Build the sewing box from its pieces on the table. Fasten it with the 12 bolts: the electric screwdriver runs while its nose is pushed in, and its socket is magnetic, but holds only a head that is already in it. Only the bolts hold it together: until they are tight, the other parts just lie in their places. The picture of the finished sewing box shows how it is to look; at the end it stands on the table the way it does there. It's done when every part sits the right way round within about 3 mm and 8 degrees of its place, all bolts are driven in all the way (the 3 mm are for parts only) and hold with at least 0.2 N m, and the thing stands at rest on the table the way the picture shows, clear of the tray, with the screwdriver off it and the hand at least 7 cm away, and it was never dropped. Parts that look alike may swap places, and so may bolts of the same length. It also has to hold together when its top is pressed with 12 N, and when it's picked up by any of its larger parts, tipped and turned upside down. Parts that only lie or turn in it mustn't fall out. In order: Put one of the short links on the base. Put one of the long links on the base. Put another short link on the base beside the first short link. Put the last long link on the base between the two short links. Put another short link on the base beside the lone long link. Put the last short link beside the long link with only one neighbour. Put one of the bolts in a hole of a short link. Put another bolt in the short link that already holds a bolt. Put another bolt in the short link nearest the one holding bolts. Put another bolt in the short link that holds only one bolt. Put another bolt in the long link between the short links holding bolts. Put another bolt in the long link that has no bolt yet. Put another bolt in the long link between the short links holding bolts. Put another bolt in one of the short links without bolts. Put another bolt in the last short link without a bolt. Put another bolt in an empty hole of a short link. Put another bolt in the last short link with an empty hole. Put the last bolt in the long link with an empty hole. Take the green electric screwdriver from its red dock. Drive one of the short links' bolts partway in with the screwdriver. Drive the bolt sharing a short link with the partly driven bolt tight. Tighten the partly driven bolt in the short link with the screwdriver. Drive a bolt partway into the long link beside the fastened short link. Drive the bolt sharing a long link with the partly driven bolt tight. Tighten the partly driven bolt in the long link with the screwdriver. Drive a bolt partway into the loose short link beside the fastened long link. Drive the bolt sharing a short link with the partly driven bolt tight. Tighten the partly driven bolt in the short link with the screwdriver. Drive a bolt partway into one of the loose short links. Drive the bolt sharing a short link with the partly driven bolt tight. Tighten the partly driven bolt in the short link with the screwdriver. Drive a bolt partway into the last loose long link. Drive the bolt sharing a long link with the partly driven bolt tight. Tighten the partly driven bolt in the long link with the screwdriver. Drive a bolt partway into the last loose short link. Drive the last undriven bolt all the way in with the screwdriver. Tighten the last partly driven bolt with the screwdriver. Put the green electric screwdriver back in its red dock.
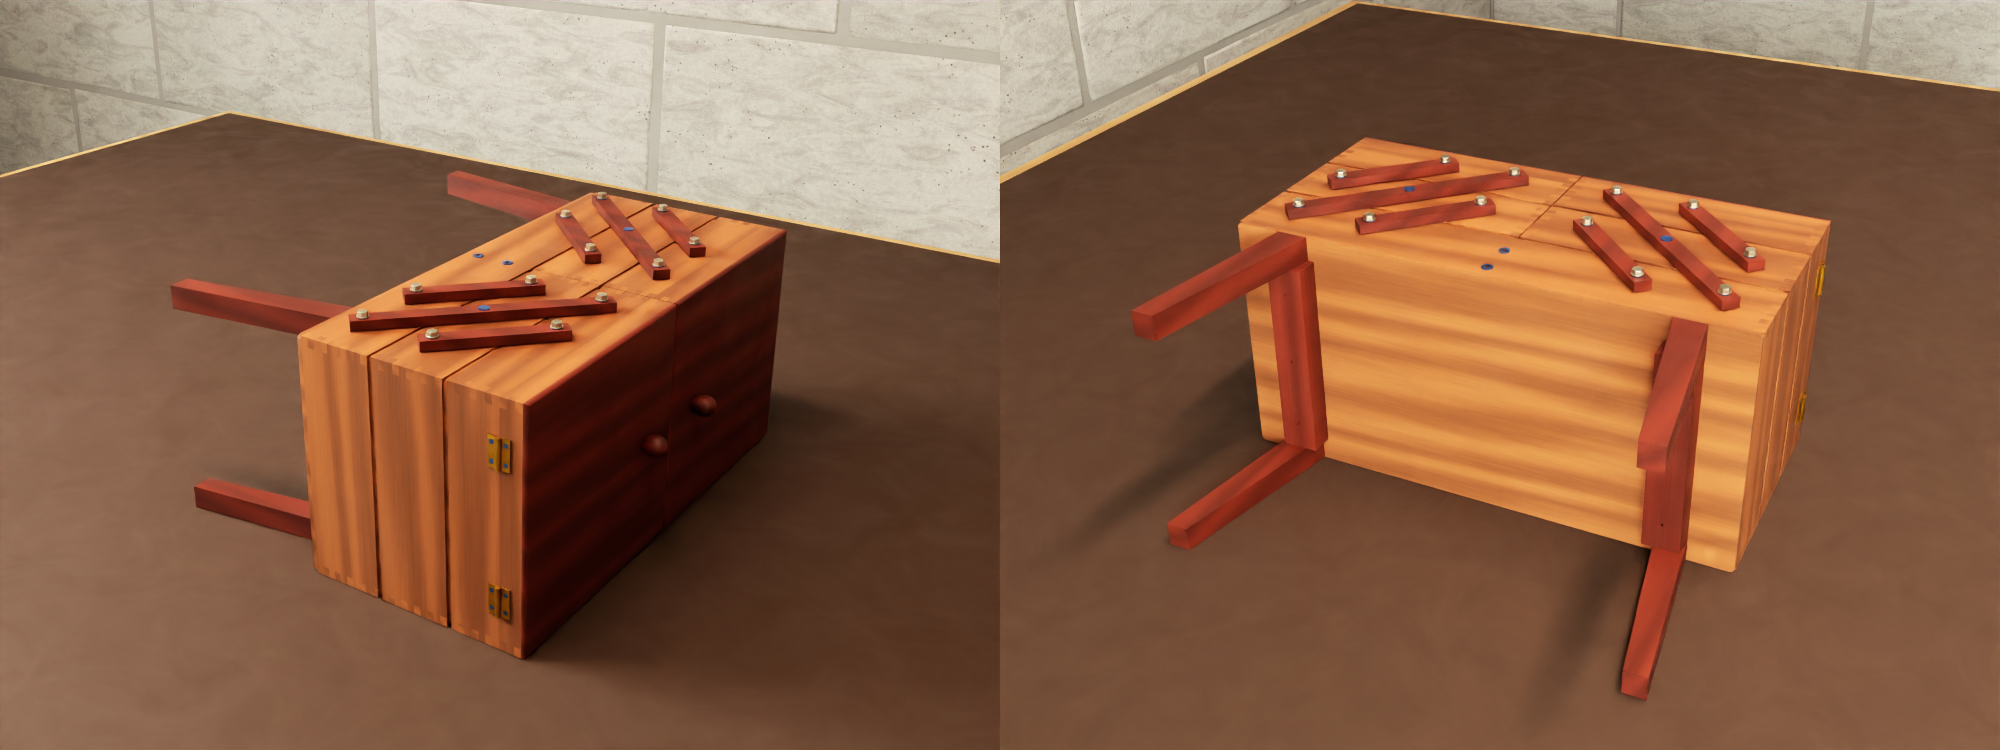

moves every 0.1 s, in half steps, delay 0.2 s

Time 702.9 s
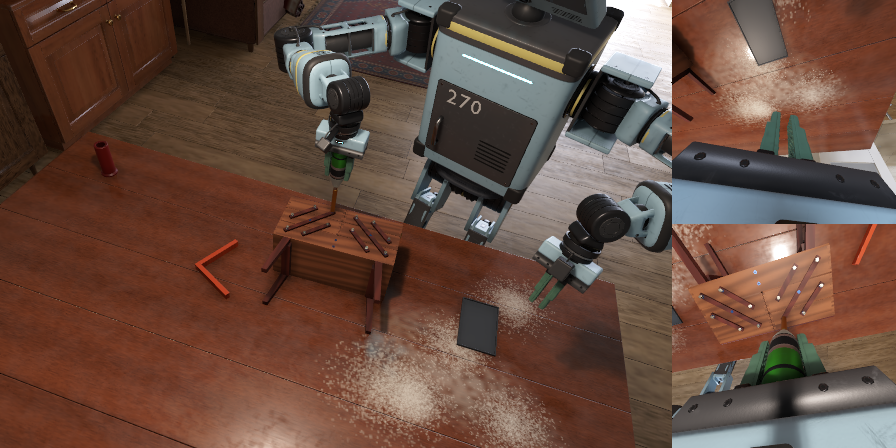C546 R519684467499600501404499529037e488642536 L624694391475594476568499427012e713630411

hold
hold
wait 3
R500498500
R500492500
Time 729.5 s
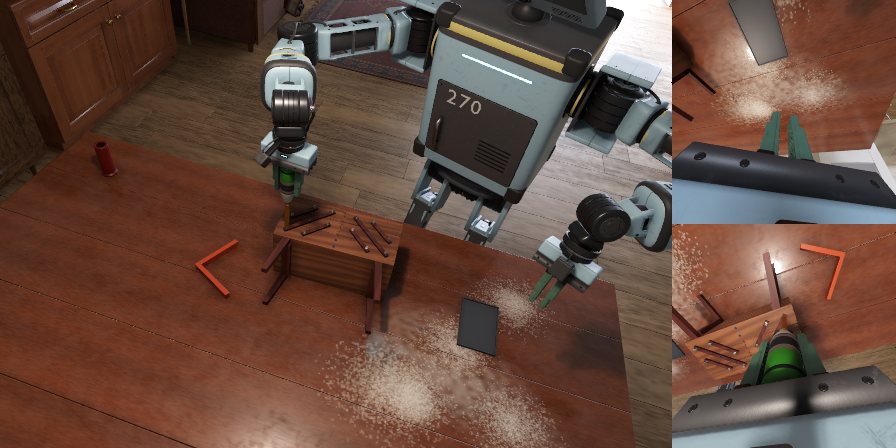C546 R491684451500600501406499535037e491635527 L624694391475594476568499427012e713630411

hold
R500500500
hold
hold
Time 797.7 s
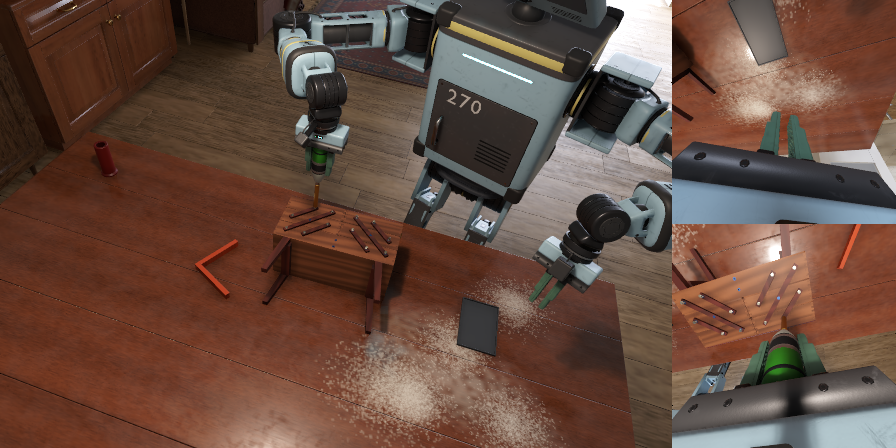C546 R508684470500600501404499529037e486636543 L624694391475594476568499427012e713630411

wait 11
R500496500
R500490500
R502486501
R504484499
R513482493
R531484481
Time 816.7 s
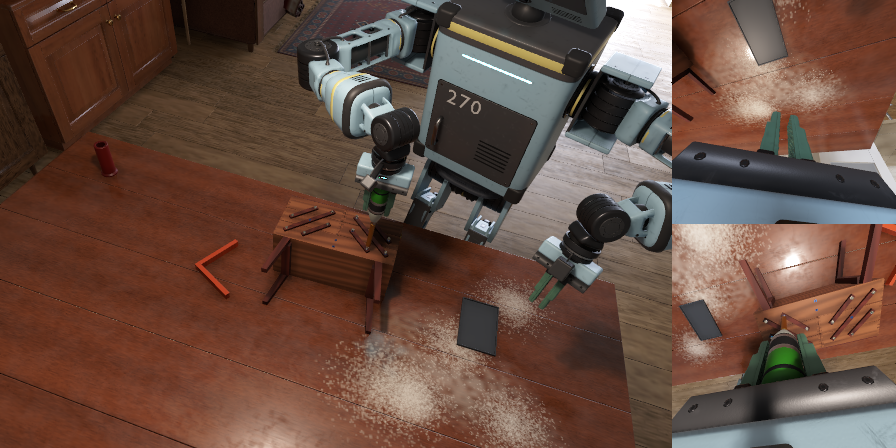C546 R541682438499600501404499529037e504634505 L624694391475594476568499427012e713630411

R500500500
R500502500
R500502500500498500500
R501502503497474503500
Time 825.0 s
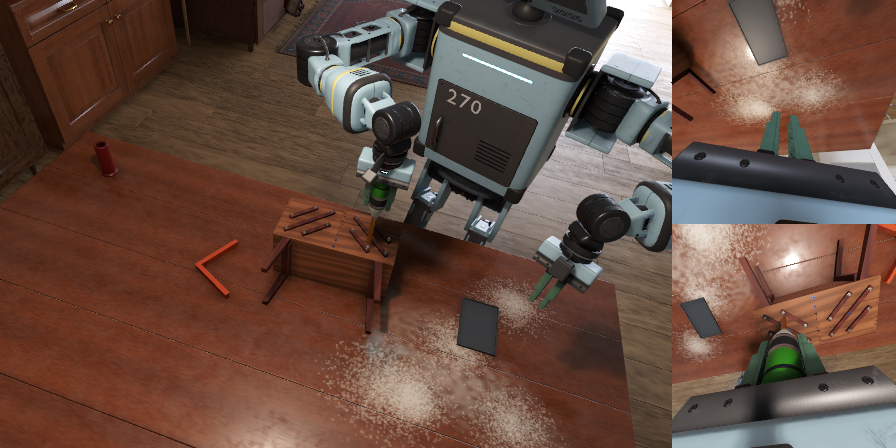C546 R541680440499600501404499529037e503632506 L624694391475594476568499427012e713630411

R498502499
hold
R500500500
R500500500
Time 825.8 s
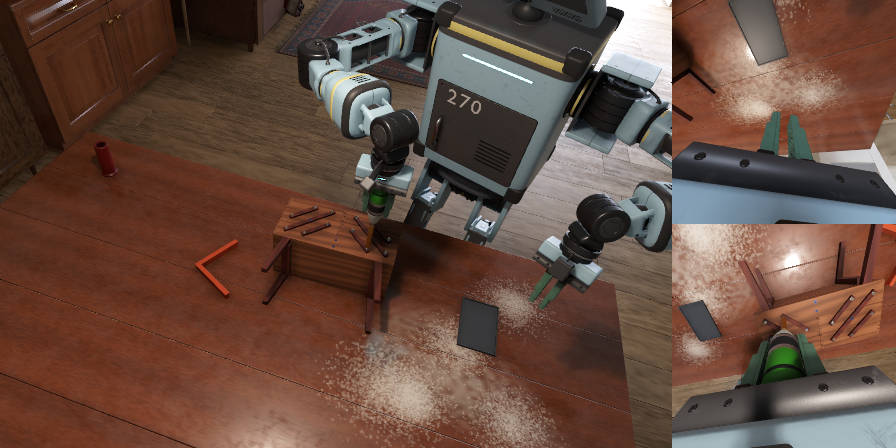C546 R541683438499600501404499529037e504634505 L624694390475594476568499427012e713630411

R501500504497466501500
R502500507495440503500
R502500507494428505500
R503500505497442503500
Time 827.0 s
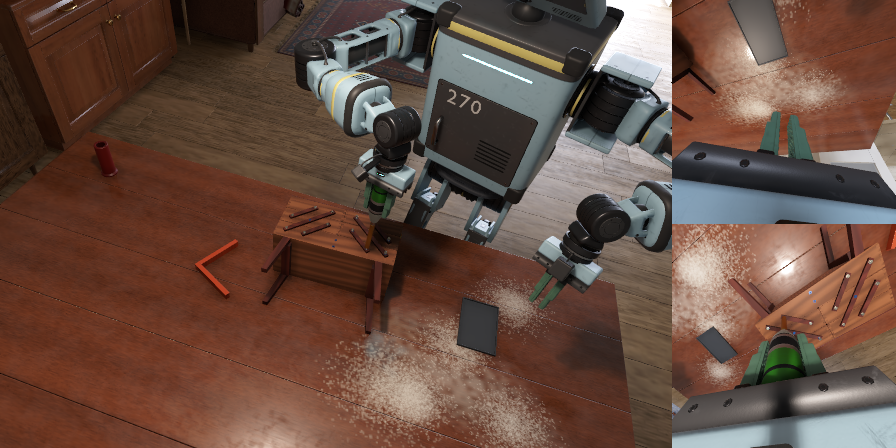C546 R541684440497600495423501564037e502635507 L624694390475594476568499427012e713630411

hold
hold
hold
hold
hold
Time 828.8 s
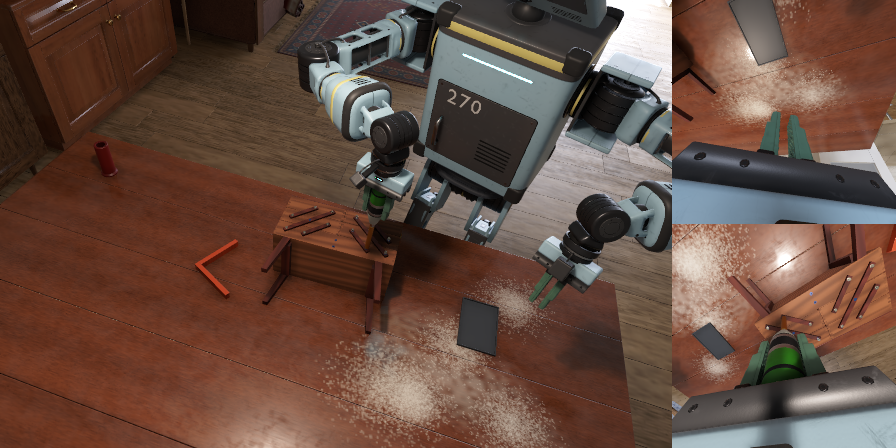C546 R541684438499600500415499552037e504635505 L624694391475594476568499427012e713630411

R498500499500478500500
R499500497502480501500
R501500498502480501500
R500500500500488500500
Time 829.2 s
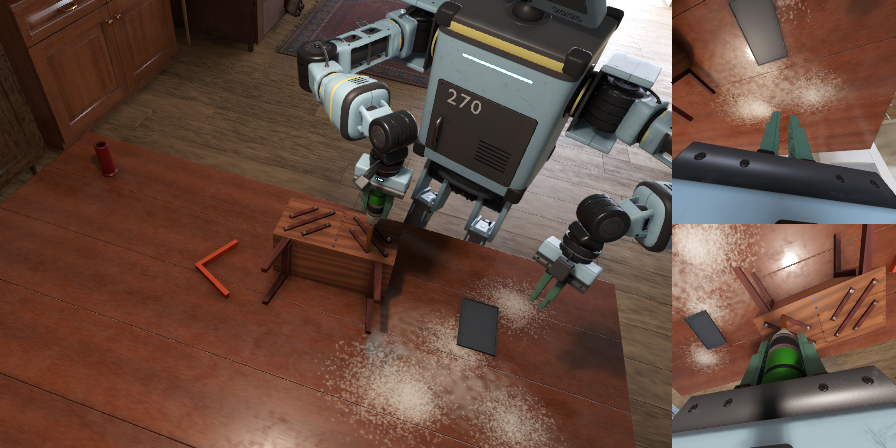C546 R540684438500600500407500538037e504635505 L624694391475594476568499427012e713630411

R499500502500496500500
hold
hold
hold
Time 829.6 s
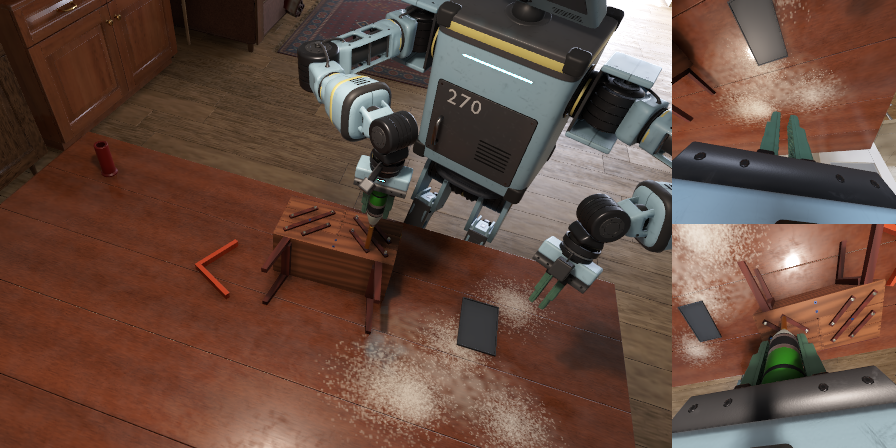C546 R540684438500600501404499529037e504635505 L624694391475594476568499427012e713630411

hold
hold
hold
hold
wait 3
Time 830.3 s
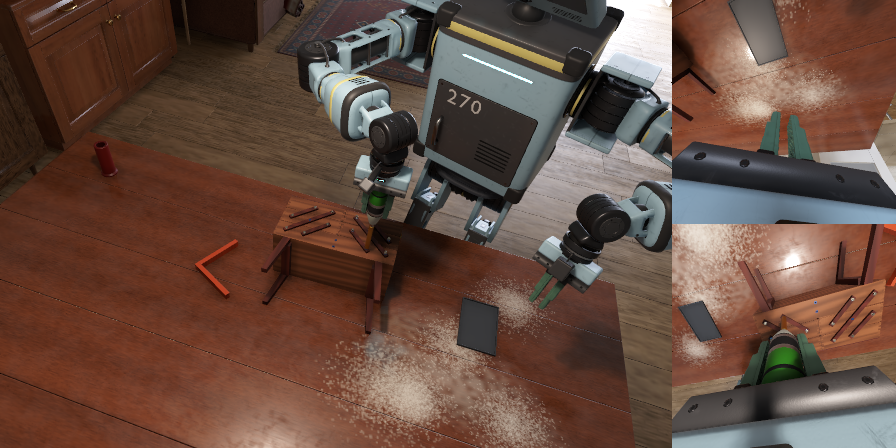C546 R540684438500600501404499529037e504635505 L624694391475594476568499427012e713630411

hold
R500502500
R500506500
R500508500
R500508500
hold
R500506500
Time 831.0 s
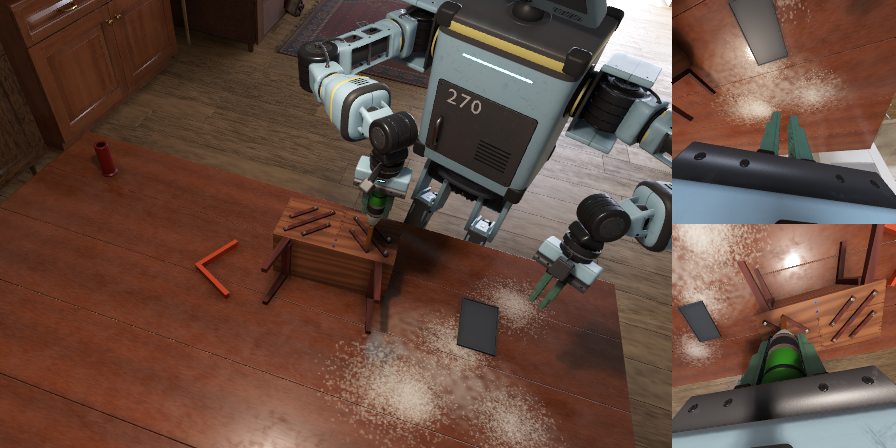C546 R540684438500600501404499529037e504635505 L624694391475594476568499427012e713630411

hold
hold
hold
hold
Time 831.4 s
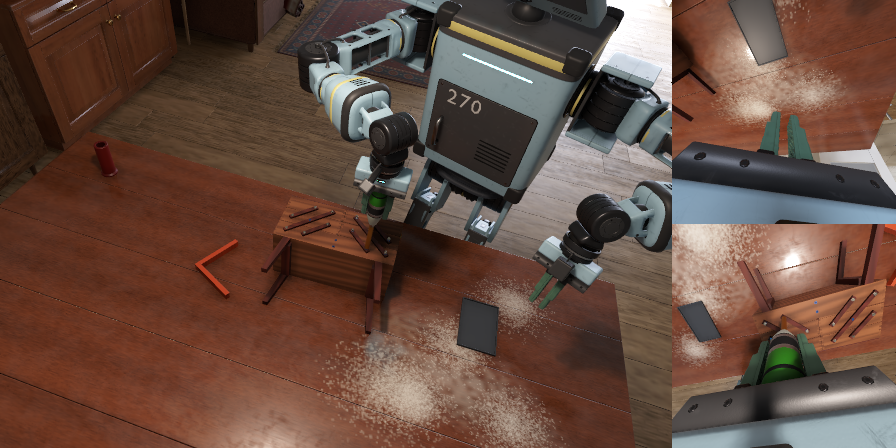C546 R540684438499600501404499529037e504635505 L624694391475594476568499427012e713630411

R500506500
hold
hold
hold
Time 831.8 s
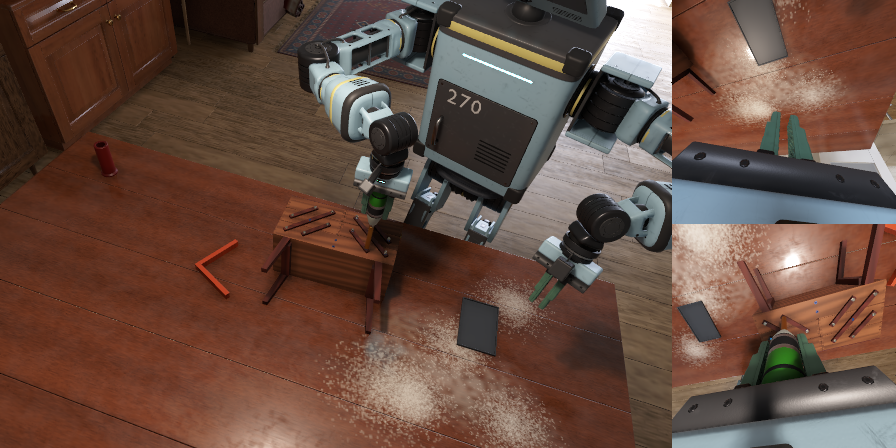C546 R540684438499600501404499529037e504635505 L624694391475594476568499427012e713630411

hold
hold
hold
hold
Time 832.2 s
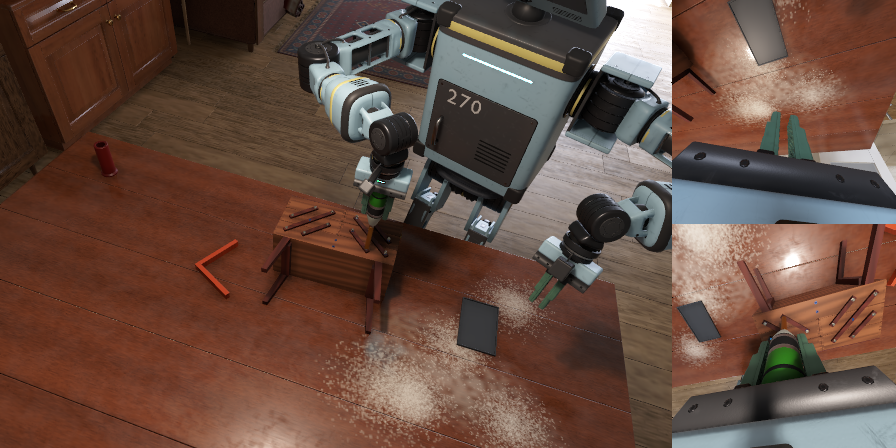C546 R540684438499600501404499529037e504636505 L624694391475594476568499427012e713630411

R500502500
R500498500
R500496500
hold
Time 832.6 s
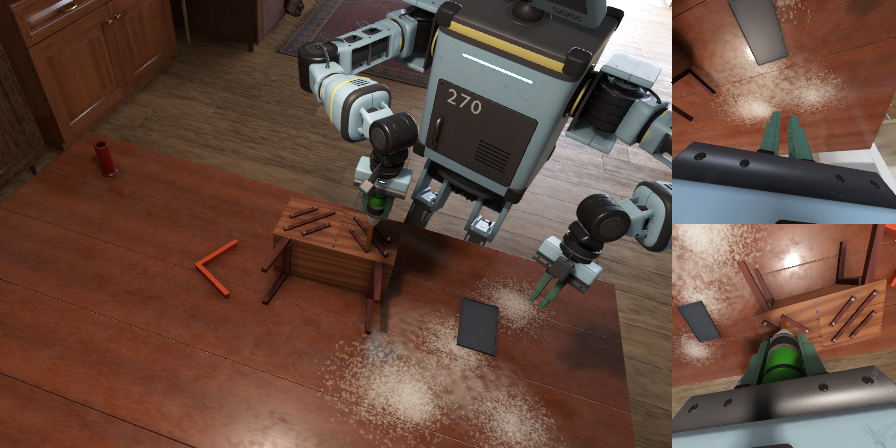C546 R540684438499600501404499529037e504635505 L624694391475594476568499427012e713630411

hold
hold
hold
hold
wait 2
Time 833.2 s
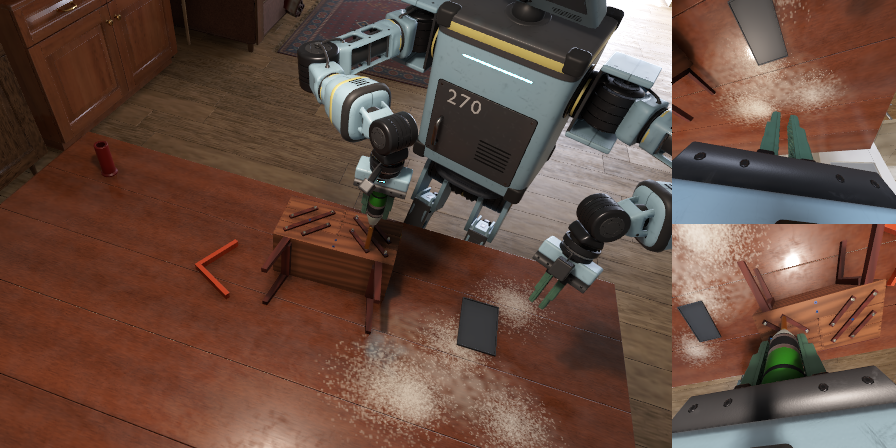C546 R540684438499600501404499529037e504635505 L624693391475594476568499427012e713630411

hold
hold
R500500500
R500504500
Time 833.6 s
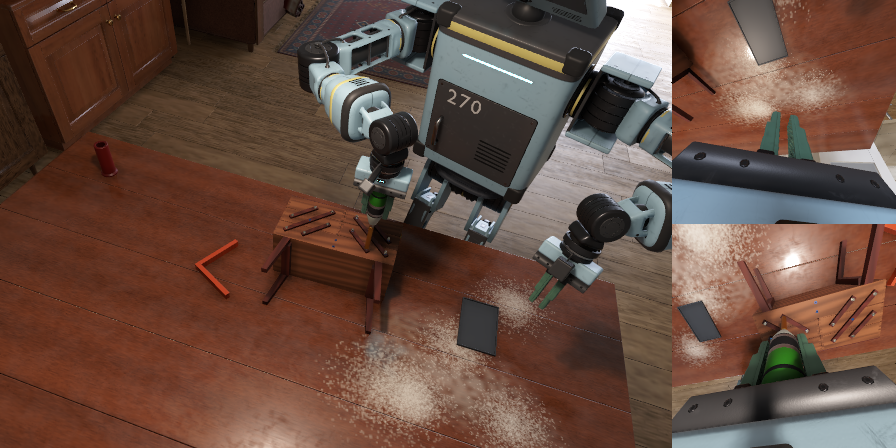C546 R540684438499600501404499529037e504635505 L624693390475594476568499427012e713630411

R499510502
R499512502
R500510500
hold
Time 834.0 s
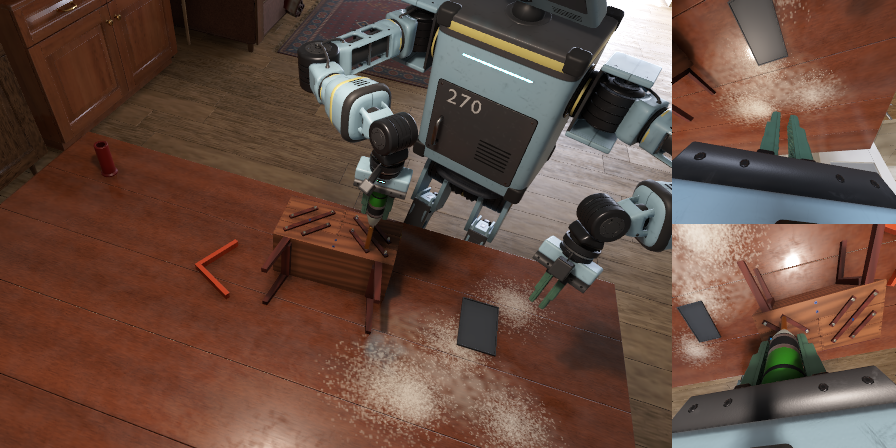C546 R540685438499600501404499529037e504635505 L624694391475594476568499427012e713630411

hold
R499508502
hold
hold
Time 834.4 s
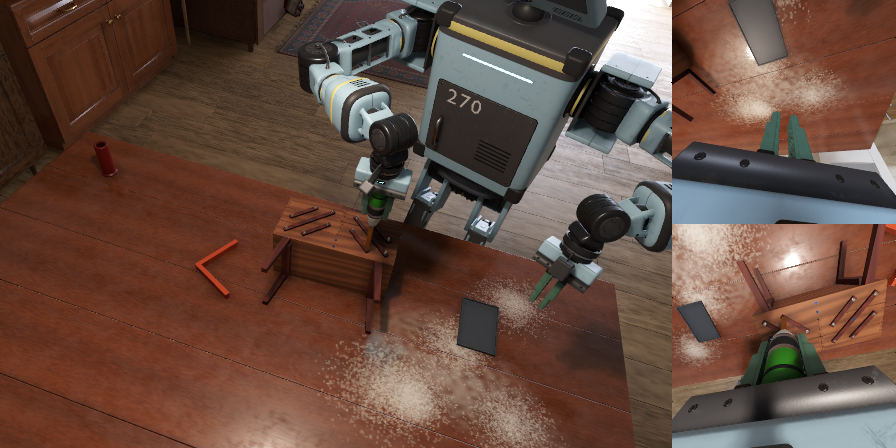C546 R540685438499600501404499529037e504636505 L624694391475594476568499427012e713630411

R500508500
R500510500
hold
R499510502
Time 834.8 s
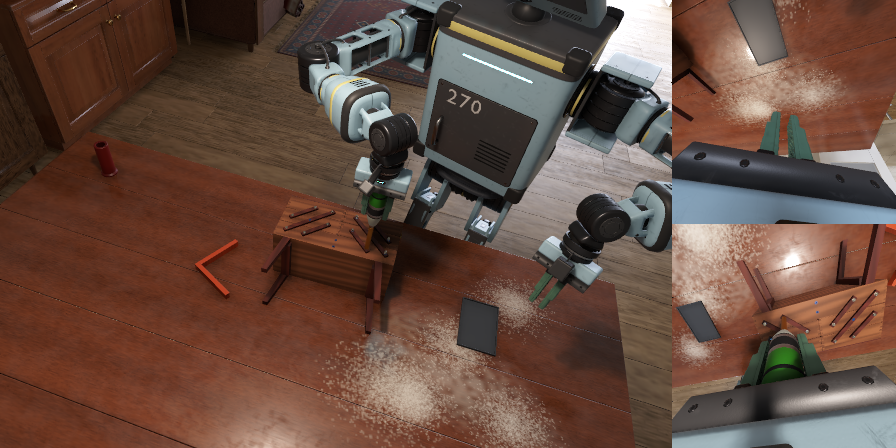C546 R540685438499600501404499529037e504636505 L624694391475594476568499427012e713630411

R501510503
hold
R502512501
hold
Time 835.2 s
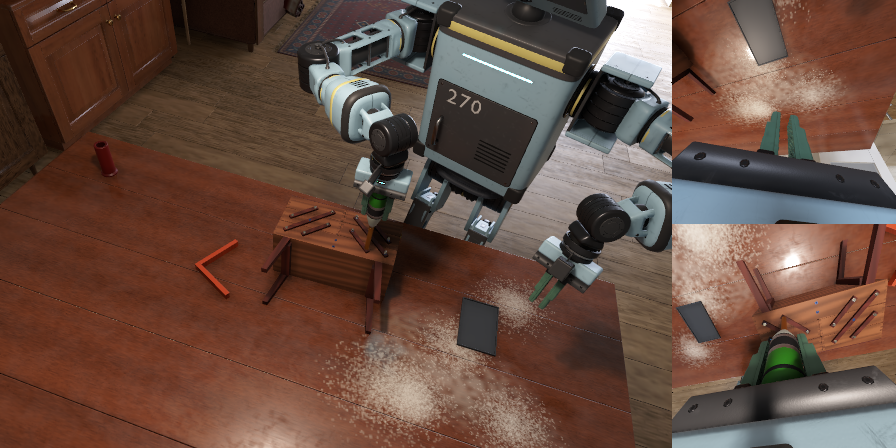C546 R541685438499600500404499529037e504636505 L624694391475594476568499427012e713630411

R499512502
R499512502
hold
hold
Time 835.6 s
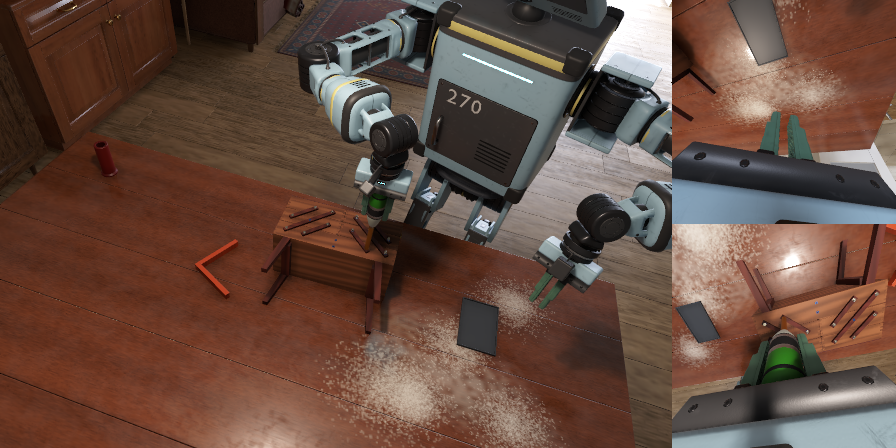C546 R541686438499600501404499529037e504636505 L624694391475594476568499427012e713630411

hold
R502512501
hold
hold
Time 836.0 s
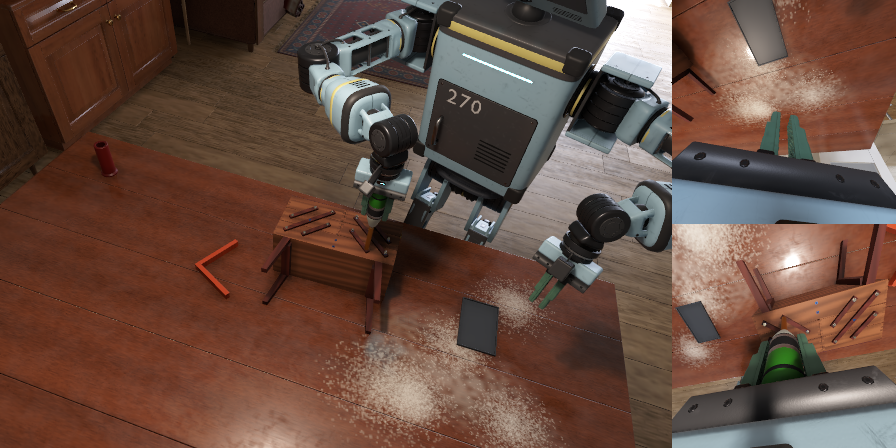C546 R541686438499600501404499529037e504636505 L624694391475594476568499427012e713630411

hold
R499512502
hold
hold
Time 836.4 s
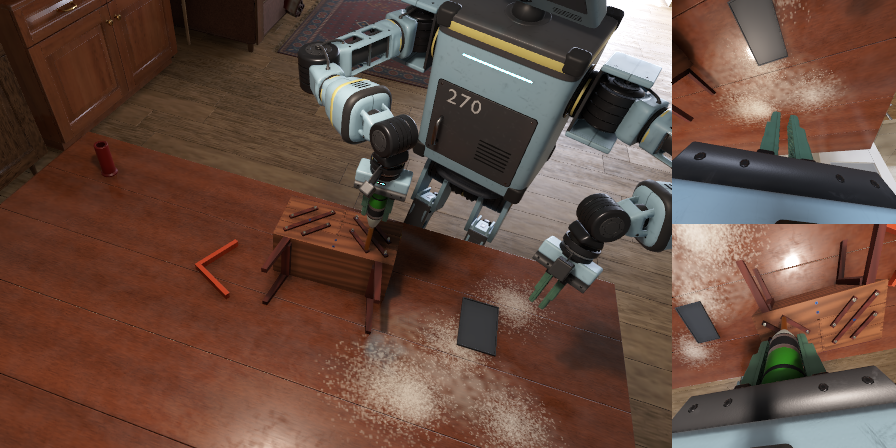C546 R541686438499600501404499529037e504636505 L624694391475594476568499427012e713630411

hold
hold
hold
hold
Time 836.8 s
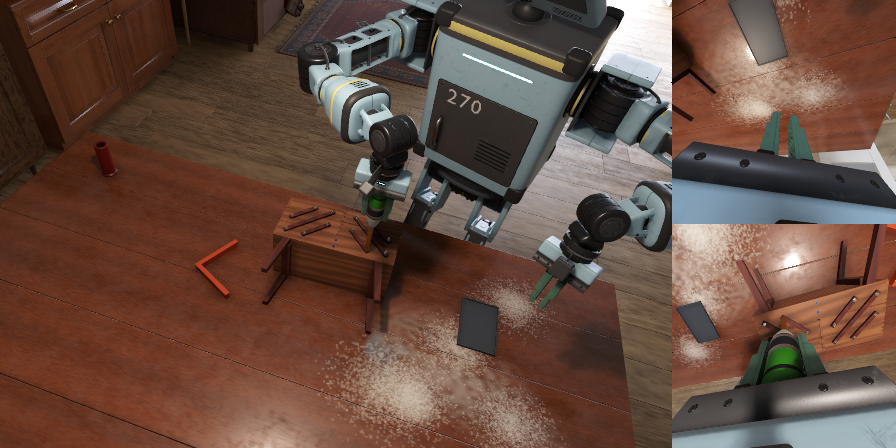C546 R541686438499600500404499529037e504636505 L624694391475594476568499427012e713630411

hold
hold
hold
hold
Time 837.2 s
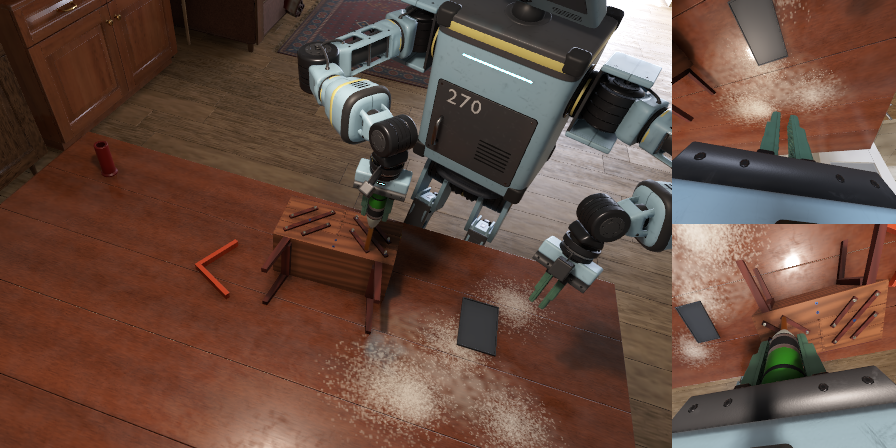C546 R541686438499600501404499529037e504636505 L624694391475594476568499427012e713630411

hold
hold
hold
hold
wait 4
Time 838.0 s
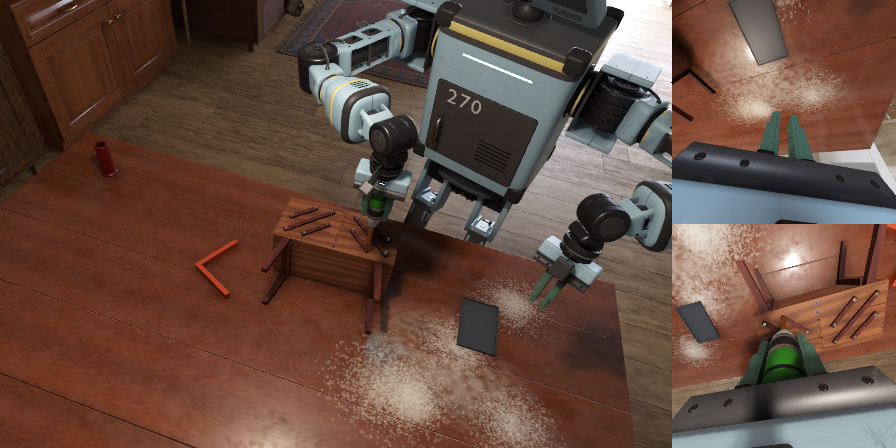C546 R541686438499600500404499529037e504636505 L624694391475594476568499427012e713630411

hold
hold
hold
R502504501
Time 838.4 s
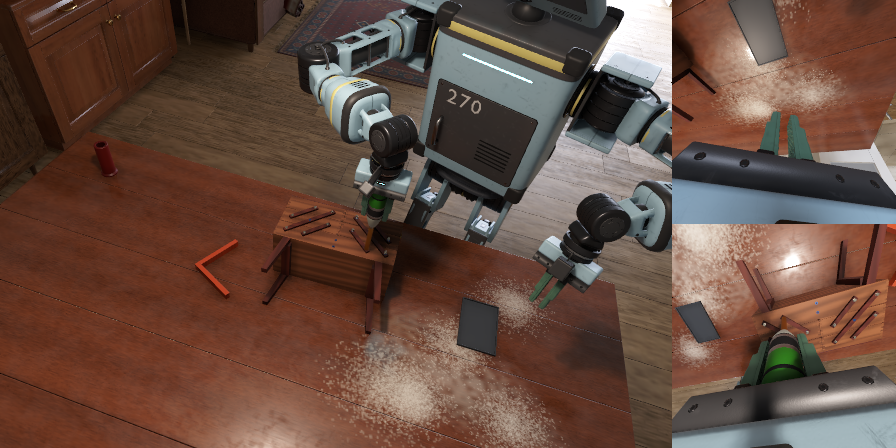C546 R541686438499600500404499529037e504636505 L624694391475594476568499427012e713630411

R502498501
R500494500
R500490500
R500490500
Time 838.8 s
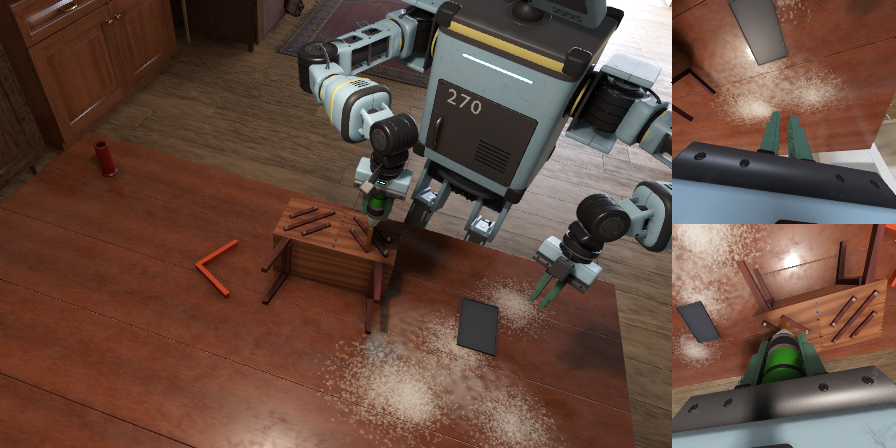C546 R541685438499600501404499529037e504636505 L624694391475594476568499427012e713630411

hold
hold
hold
hold
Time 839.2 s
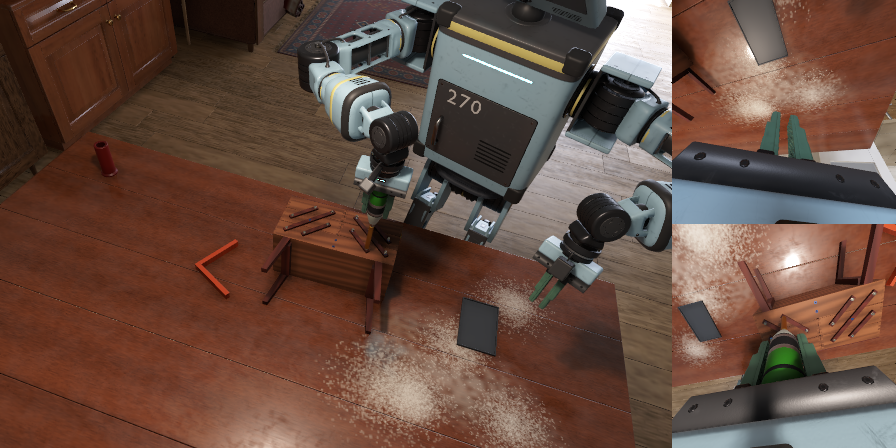C546 R541684438499600501404499529037e504635505 L624693391475594476568499427012e713630411

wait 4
R500496500
R499490502
R499484504
R498482508
R485484527
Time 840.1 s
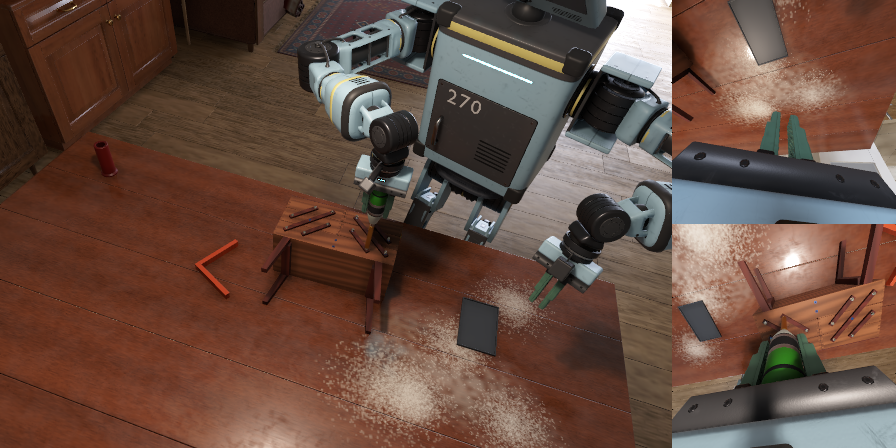C546 R540683438499600501404499529037e504635505 L624694390475594476568499427012e713630411

R472488550
R464496560e461494557
R467504559
R480508538
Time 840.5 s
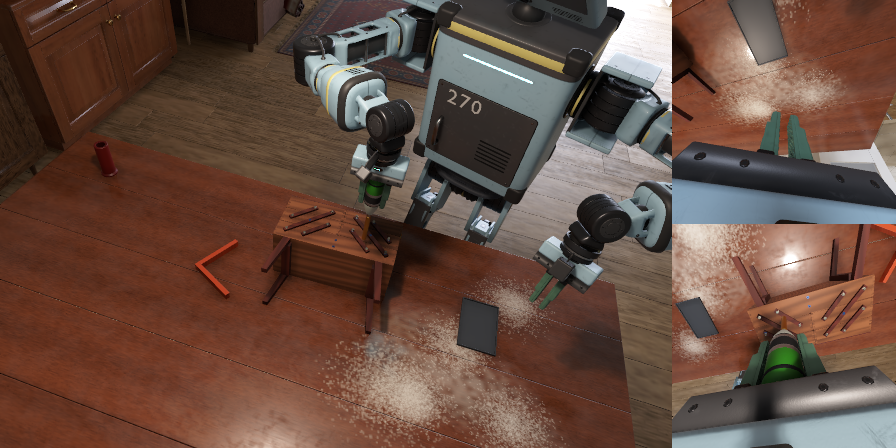C546 R537680444499600501404499529037e500634510 L624694390475594476568499427012e713630411

R491512514
R499510502
R500506500
R500502500
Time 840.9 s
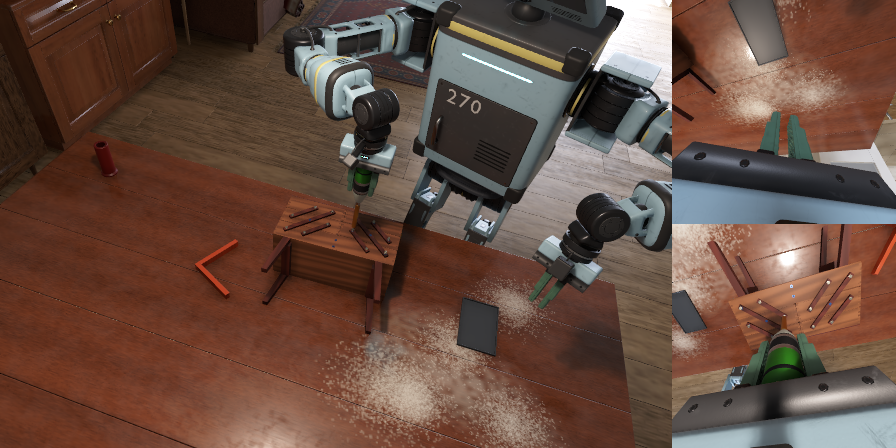C546 R532682452500600501404499529037e495634518 L624693391475594476568499427012e713630411

R500502500
R501502498
R501502498
R500502500
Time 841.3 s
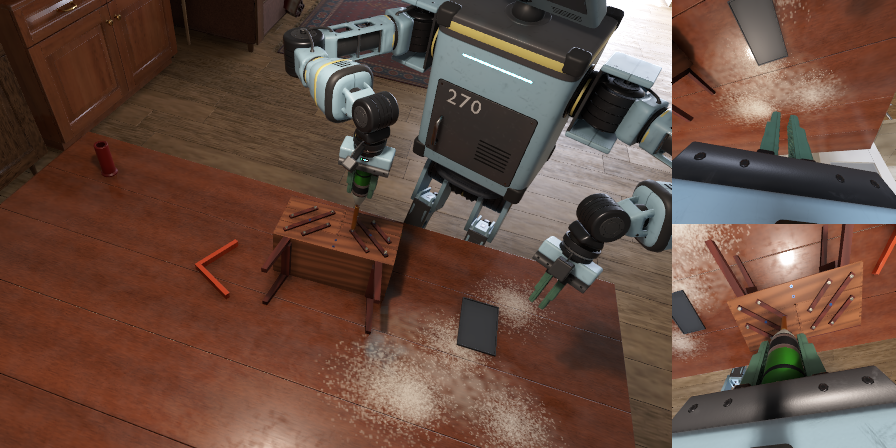C546 R532683452500600501404499529037e495635518 L624694391475594476568499427012e713630411

R499502502
R499504502
R499506502
R500508500
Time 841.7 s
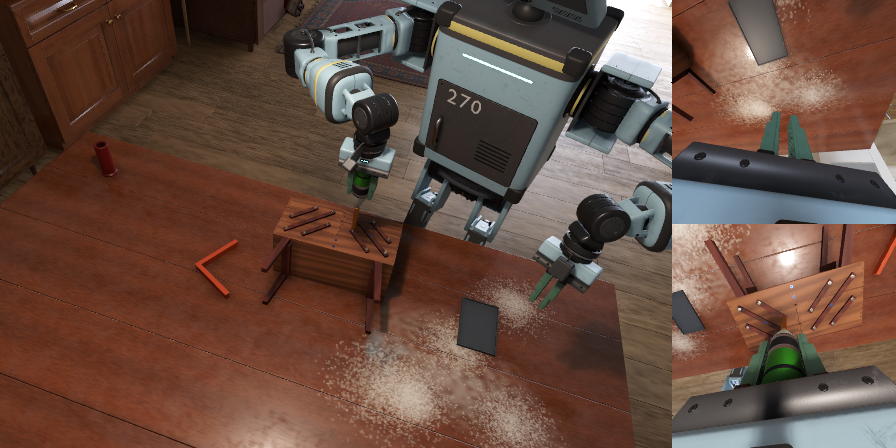C546 R532683452500600501404499529037e495635518 L624694390475594476568499427012e713630411

R500510500
R500512500
R499512502
R499512502
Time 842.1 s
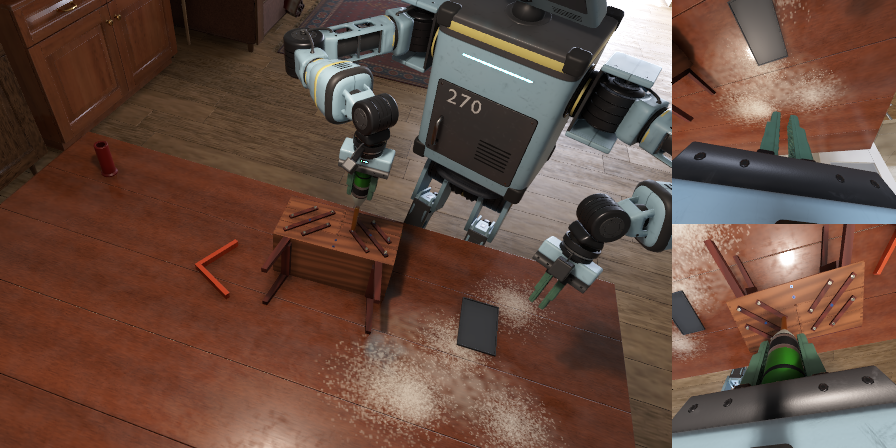C546 R532684452499600501404499529037e495635518 L624694391475594476568499427012e713630411

hold
hold
R502508501
hold
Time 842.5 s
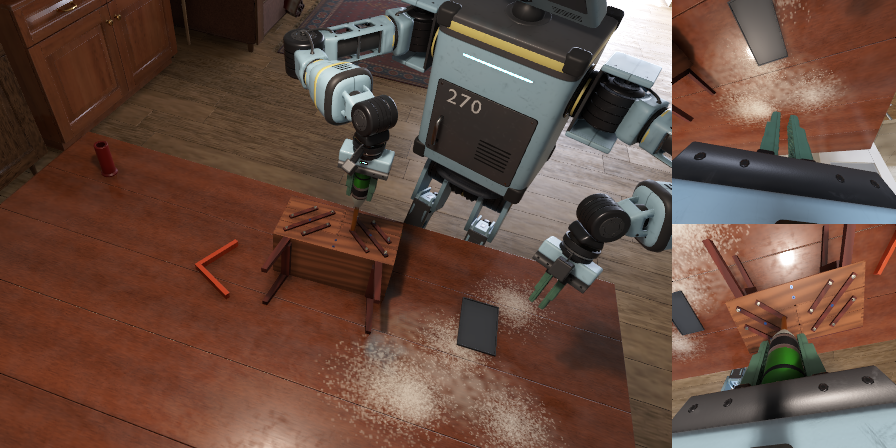C546 R532685452499600501404499529037e495636518 L624694391475594476568499427012e713630411

R502510501
hold
hold
hold
